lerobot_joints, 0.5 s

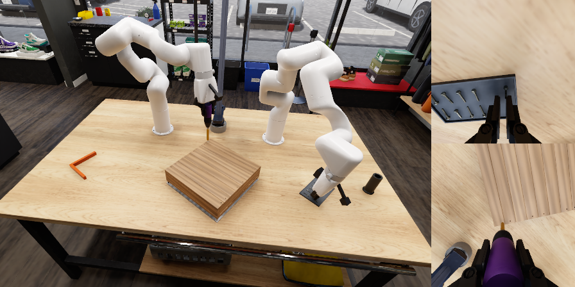R joints 94 -38 -28 141 -24 65 35, 251 -31 276, 15 13 -98, 69 -73 1, 36. L joints 16 24 -37 124 23 49 4, 479 472 42, -14 -11 -98, 65 -76 -1, 8. Camera 1147 87 807, -78 -7 -63, -11 99 3
{"right_j1.pos": 93.6, "right_j2.pos": -37.6, "right_j3.pos": -27.7, "right_j4.pos": 141.0, "right_j5.pos": -24.3, "right_j6.pos": 64.9, "right_j7.pos": 35.1, "right_grip.pos": 40, "left_j1.pos": 16.1, "left_j2.pos": 23.5, "left_j3.pos": -37.1, "left_j4.pos": 124.2, "left_j5.pos": 23.3, "left_j6.pos": 48.9, "left_j7.pos": 3.7, "left_grip.pos": 9}

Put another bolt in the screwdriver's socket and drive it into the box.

{"right_j1.pos": 93.6, "right_j2.pos": -37.6, "right_j3.pos": -27.6, "right_j4.pos": 140.7, "right_j5.pos": -24.3, "right_j6.pos": 65.2, "right_j7.pos": 35.1, "right_grip.pos": 0, "left_j1.pos": 15.7, "left_j2.pos": 24.7, "left_j3.pos": -36.4, "left_j4.pos": 123.9, "left_j5.pos": 24.5, "left_j6.pos": 48.2, "left_j7.pos": 3.8, "left_grip.pos": 11}
